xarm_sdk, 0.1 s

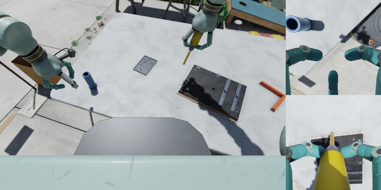R 596 -234 975, -1 8 -100, 32 -94 -8, 28, tips 0 -24 131, 18 9 132, -19 9 132. L 405 304 935, 3 -18 -98, -54 -83 14, 42, tips 0 30 133, 25 -14 132, -25 -15 132. Base. Head 0 59. Camera 95 1 1356, 52 0 -86, 0 -100 0
right.set_servo_cartesian([595.8, -233.6, 975.1, -175.4, -1.0, 18.5])
right.set_gripper_position(167)
right.move_thumb(0.0, -24.0, 131.5)
right.move_index(18.3, 9.4, 131.7)
right.move_middle(-19.1, 9.5, 132.0)
left.set_servo_cartesian([404.9, 303.7, 934.5, 172.2, -7.0, -32.0])
left.set_gripper_position(253)
left.move_thumb(0.0, 29.7, 132.6)
left.move_index(25.0, -14.2, 132.5)
left.move_middle(-24.8, -14.8, 132.4)
base.move(0.0, 0.0, 0.0)
head.move(0.1, 58.5)

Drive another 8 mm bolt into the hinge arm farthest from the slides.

right.set_servo_cartesian([619.4, -298.9, 958.8, -178.8, -0.7, 22.6])
right.set_gripper_position(80)
right.move_thumb(0.0, -3.0, 117.5)
right.move_index(-4.8, -7.5, 107.8)
right.move_middle(4.8, -5.5, 112.9)
left.set_servo_cartesian([389.8, 340.1, 939.5, 178.7, -1.1, -30.0])
left.set_gripper_position(263)
left.move_thumb(0.0, 30.4, 132.7)
left.move_index(25.8, -14.6, 132.4)
left.move_middle(-25.6, -15.5, 132.4)
base.move(0.0, 0.1, 0.0)
